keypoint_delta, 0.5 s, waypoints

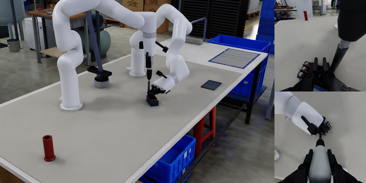R 81 544 1604, 4 100 -1, -27 0 -96, 36. L 102 726 1582, -78 33 -53, -57 0 82, 13. Camera 788, 1 41 91, 100 -2 0

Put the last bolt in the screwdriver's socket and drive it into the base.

R500503500490500464509500534 L501500500497501504502501497
